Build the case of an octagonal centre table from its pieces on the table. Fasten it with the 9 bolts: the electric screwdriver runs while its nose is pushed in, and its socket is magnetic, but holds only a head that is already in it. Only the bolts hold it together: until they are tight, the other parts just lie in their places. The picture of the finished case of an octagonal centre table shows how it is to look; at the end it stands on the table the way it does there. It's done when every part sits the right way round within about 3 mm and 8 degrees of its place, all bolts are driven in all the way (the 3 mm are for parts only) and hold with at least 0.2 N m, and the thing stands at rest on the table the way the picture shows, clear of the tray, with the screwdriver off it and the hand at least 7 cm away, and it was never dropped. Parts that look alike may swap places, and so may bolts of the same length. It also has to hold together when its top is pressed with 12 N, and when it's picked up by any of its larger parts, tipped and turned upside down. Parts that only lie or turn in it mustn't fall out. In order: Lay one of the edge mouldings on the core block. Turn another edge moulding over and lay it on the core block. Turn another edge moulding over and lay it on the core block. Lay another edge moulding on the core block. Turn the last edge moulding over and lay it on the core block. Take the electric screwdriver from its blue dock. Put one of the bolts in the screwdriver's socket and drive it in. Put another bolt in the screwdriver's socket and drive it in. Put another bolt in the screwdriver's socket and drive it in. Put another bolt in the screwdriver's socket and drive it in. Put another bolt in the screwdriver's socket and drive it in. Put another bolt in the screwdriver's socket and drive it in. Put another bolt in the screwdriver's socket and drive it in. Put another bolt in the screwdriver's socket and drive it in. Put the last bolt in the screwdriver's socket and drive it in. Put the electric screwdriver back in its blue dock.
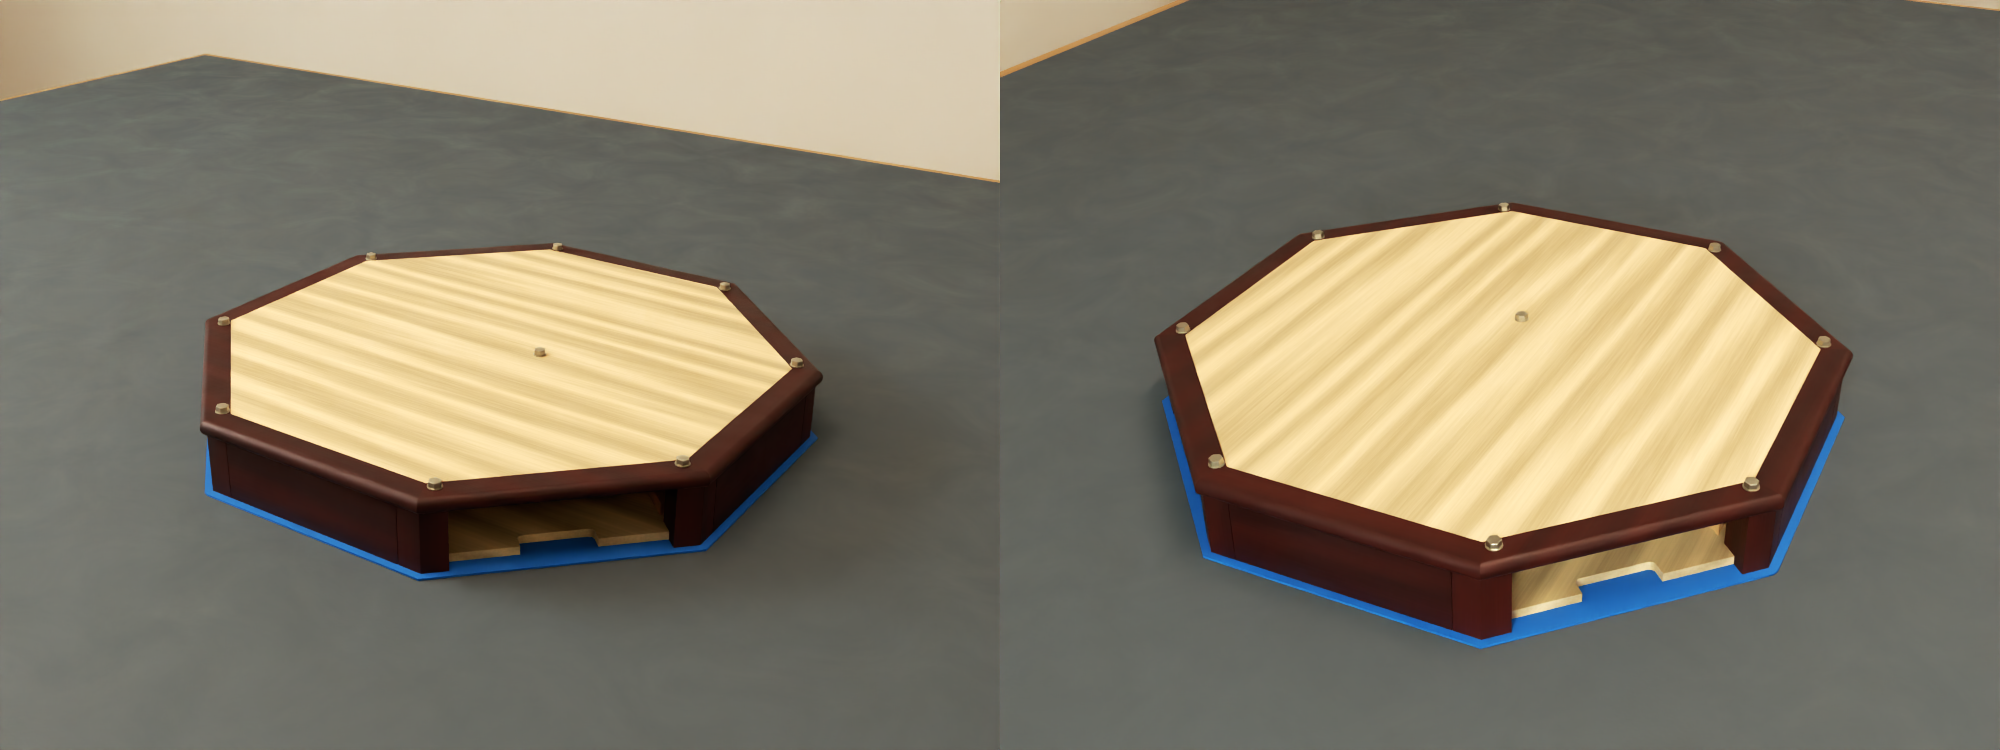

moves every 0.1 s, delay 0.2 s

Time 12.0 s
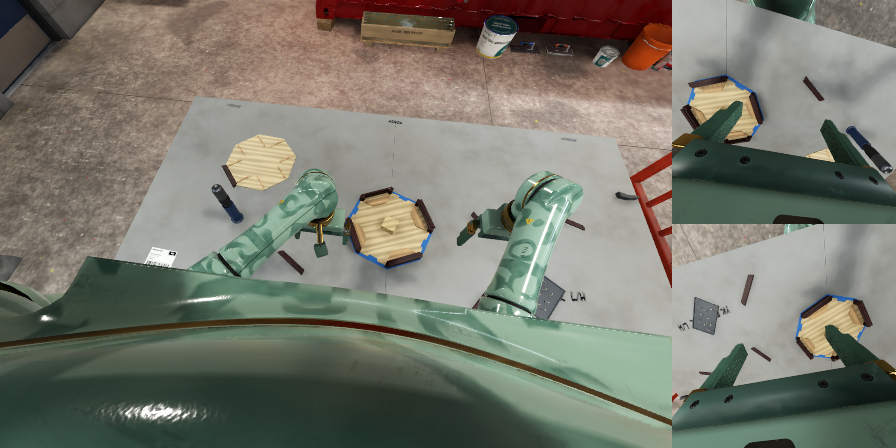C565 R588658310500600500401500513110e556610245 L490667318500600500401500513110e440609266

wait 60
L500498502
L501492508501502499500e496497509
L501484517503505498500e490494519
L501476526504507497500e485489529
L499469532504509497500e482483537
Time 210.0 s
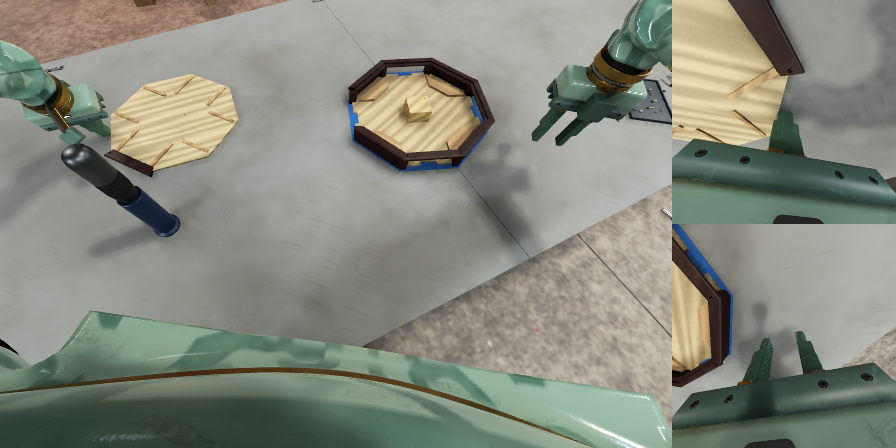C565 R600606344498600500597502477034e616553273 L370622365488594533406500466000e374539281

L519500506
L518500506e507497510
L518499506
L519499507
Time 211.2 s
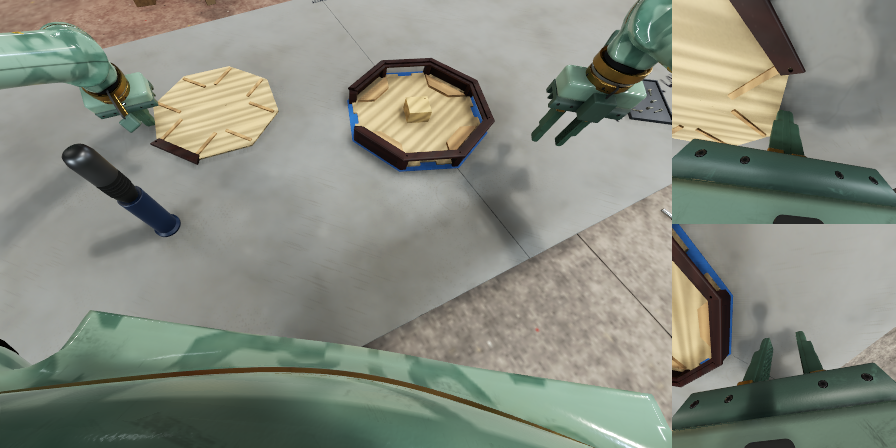C565 R600606345498600500597502477034e616553273 L393622373489594533406501466000e383538292

L517500506
L518500506
L519499506
L518499506e511497511
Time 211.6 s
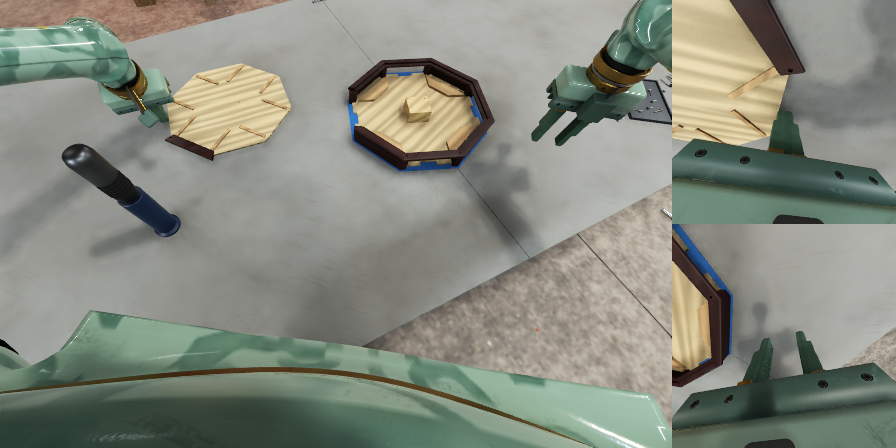C565 R600606345498600500597502477034e616553273 L400623376489594533406500466000e386538296

L518499506
L516499506
L513499504
L506498501
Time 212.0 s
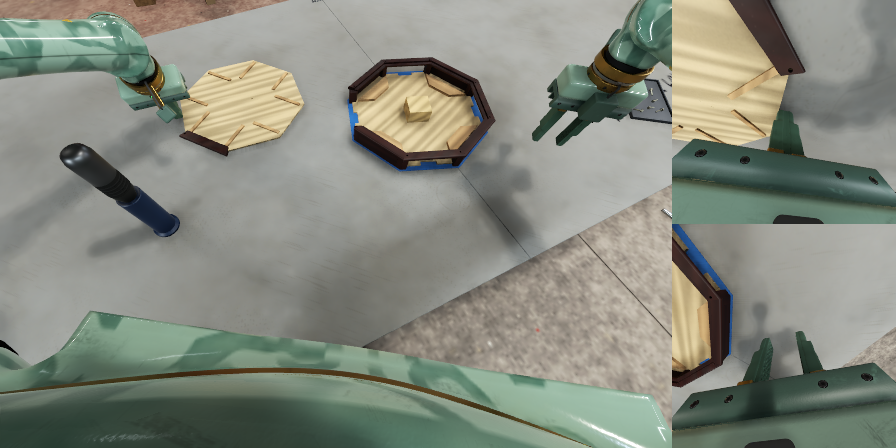C565 R600606344498600500597502477034e616553273 L407622378488594533406500466000e390537299

L499496499
L495489498
L494483498
L496481498
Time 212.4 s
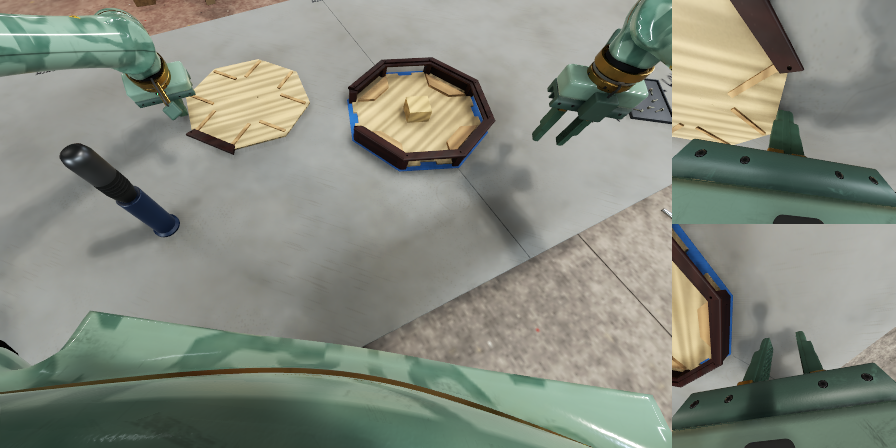C565 R600606344498600500597502477034e616553273 L408620378489594533406501466000e391536300

L497484499
L498490499
hold
hold
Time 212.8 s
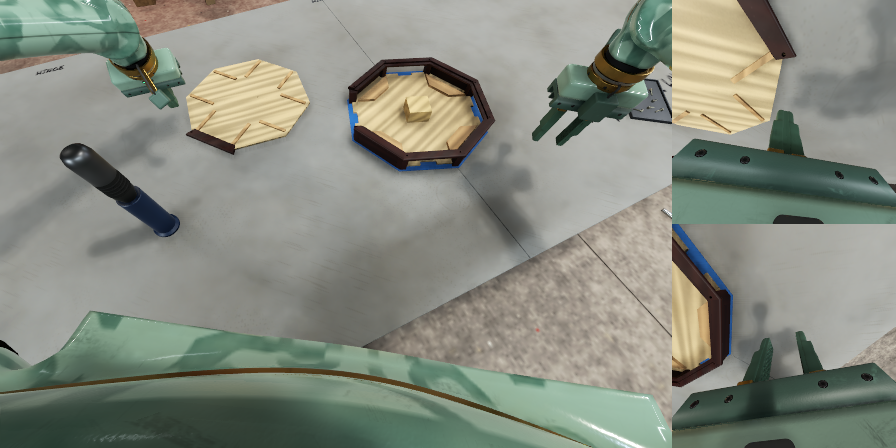C565 R600606344498600500597502477034e616553273 L407614378489594533406501466000e388534298

hold
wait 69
R496499502501500500500 L503498501500504501500
R491498504503501499540 L506495503500508502540
R482497510506503497540 L512491507500517504540
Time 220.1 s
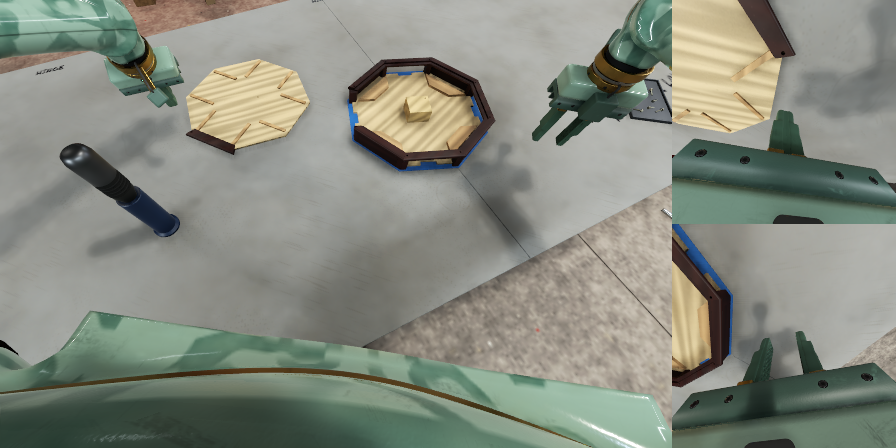C565 R600606345498600501597503477034e616553273 L407613378489594533405500468000e388534298

R473496516509504496540 L519486511500526506540
R465495521512505495528 L525483514500534508540
R460494523514505495500 L528481516501538509540e512495509
R457493525516505495500 L530480517502541511522
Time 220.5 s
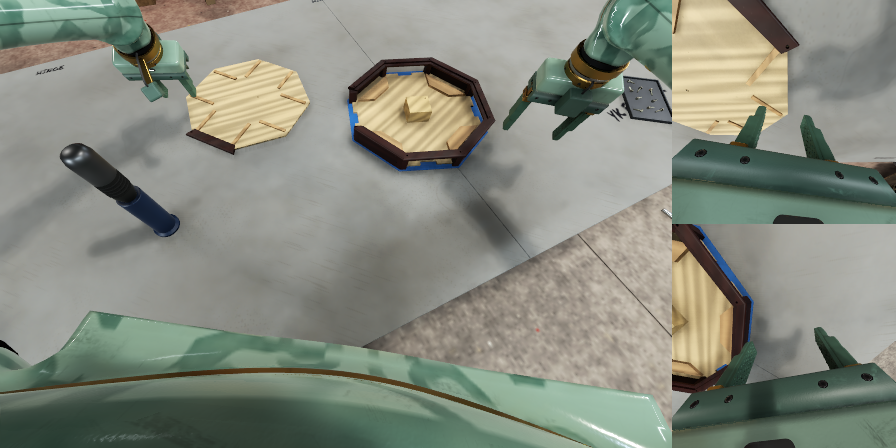C565 R589604351504599513596500472100e613554276 L415608383494593536400492504078e391533300

R456493526516506495500 L531478518503543512500
R456493525516506495500 L531479517504542512500
R456492524516505496500 L530480516505540512500
R456492524516505496500 L531479516506541513500
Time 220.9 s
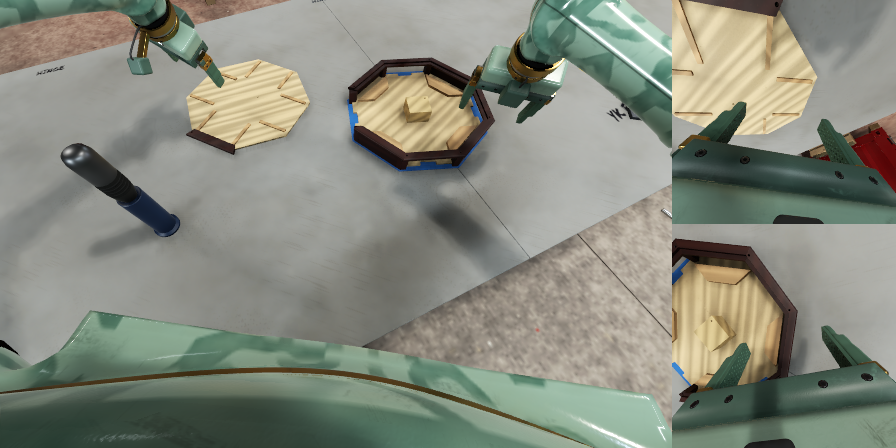C565 R573602361512594532593500464100e606556281 L427601390501592540419477554100e396532303

R455492526517505496500 L531478518507542514500e518496510
R457493525516505496500 L531479517508541514500
R460493522515504497500 L531479516509539514500
R467493518513503497500 L531482512509538515500
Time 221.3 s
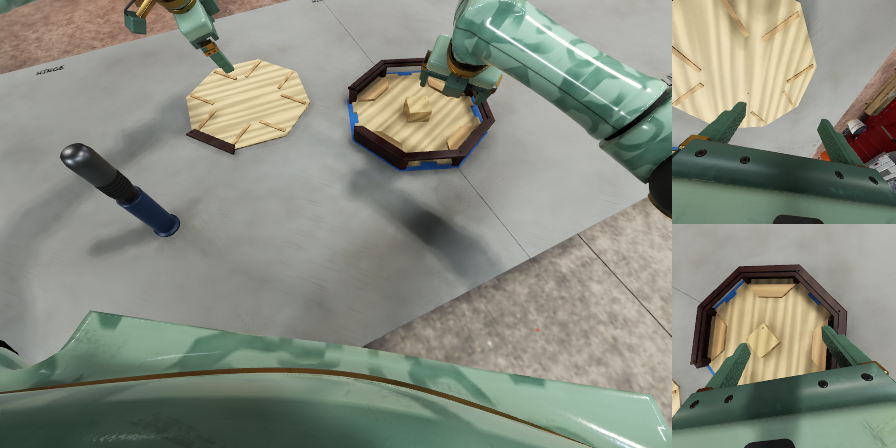C565 R552599373521582553590505457100e590558291 L441591398510589545477458588100e404531308

R475494514510503498500 L533484508510537515500
R485496508507502499500 L536485504512538516500
R493498504 L538485502513540517500e511497504
L540487500513539517500
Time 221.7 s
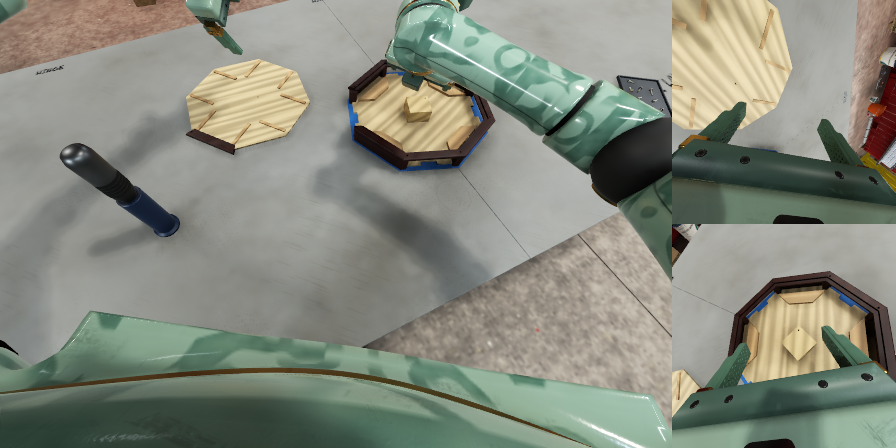C565 R541597379525573563589509454100e580559294 L453585402517586549529448581100e410531311

R500499500 L539487499514537517500
L539488499515536517500
L540488499516537518500
L541489499517536519500
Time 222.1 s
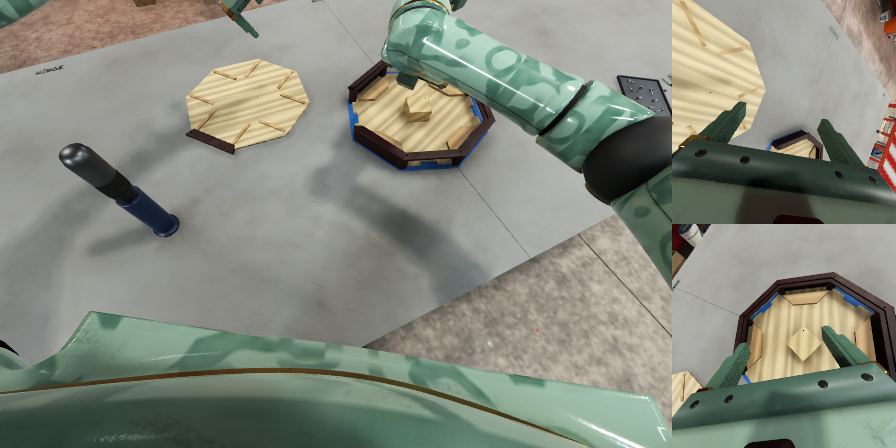C565 R540596380526572564588509454100e579559294 L472578402525580554582452532100e416531313

L540489499517534519500e519498504
L536489499516531517500
L531489499515528515500
L522493499511520511500
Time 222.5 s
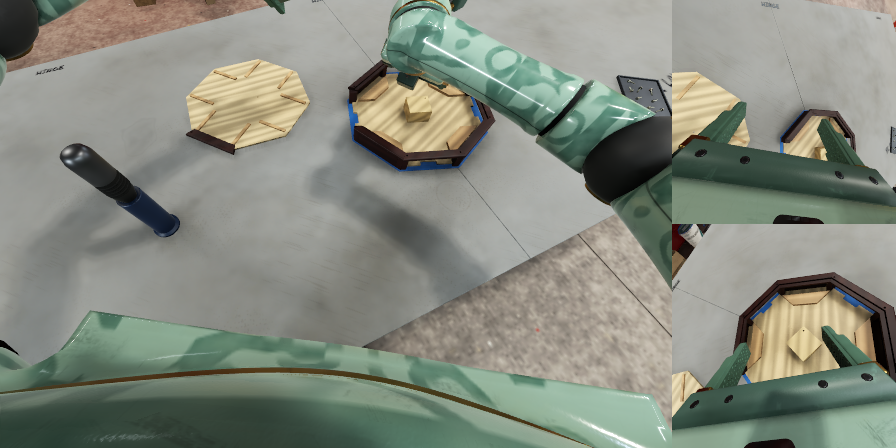C565 R540597380525572564589510454100e578559294 L489574403533575558594477476100e424531315

L514495500507512507500
L506497499504506503500
L502498499
hold
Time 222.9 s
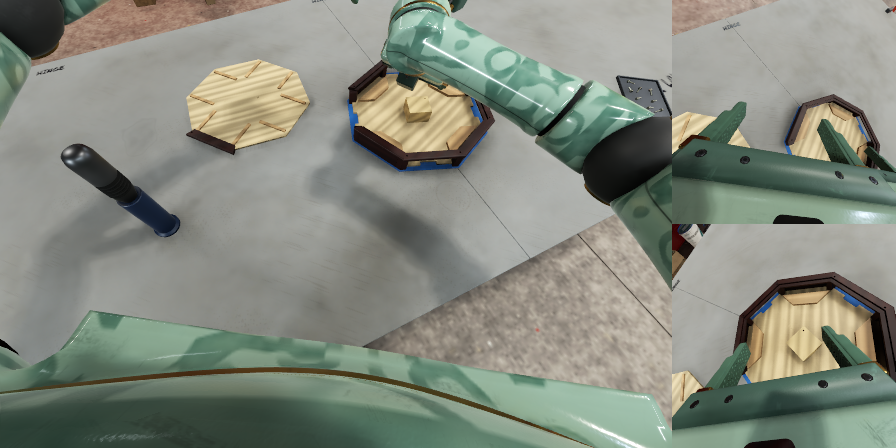C565 R540597380525572564589509454100e578559294 L496572403536572559589492455100e428532316

L500499499500500500500
hold
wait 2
B500498503
B501493511
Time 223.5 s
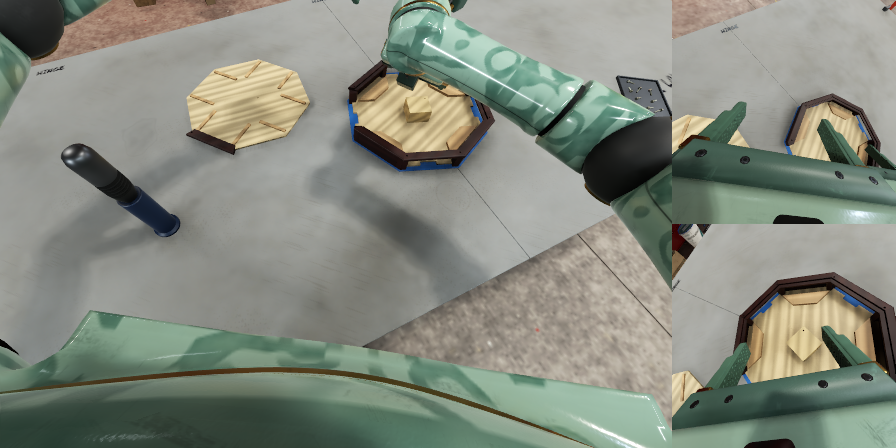C565 R540597380525572564589509454100e578559294 L496572403536572559589493454100e427532316

B503485522
B505477533
B506471543
B508465553
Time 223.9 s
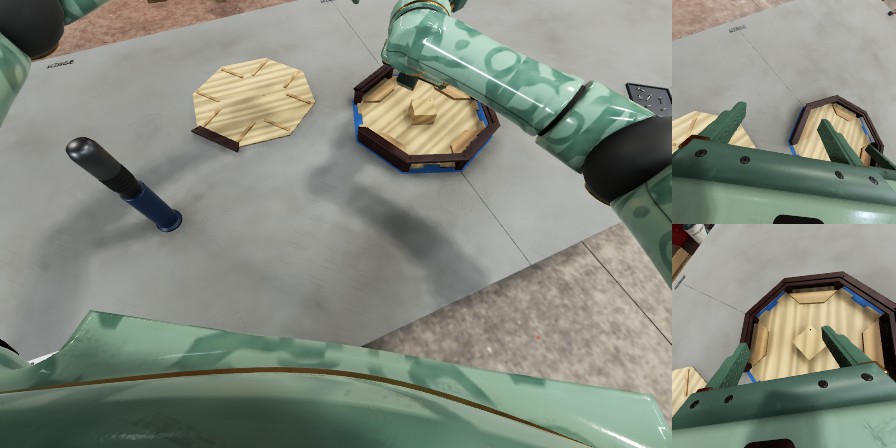C565 R540597380526572564589509454100e579559294 L496572403537572559589492454100e428532316

B509459562
B510454568
B512450573
B513448577
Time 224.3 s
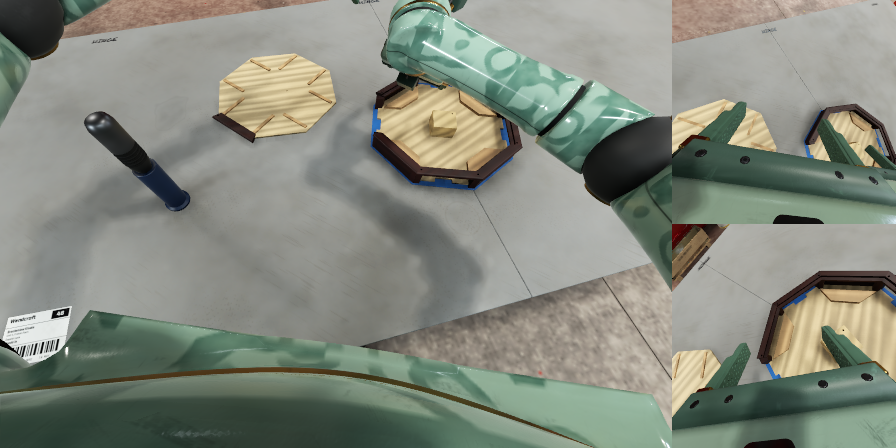C565 R540597380526572564589509454100e579559294 L496572403537572559589492454100e428532316

B513447580
B513446581
B513447579
B512449576
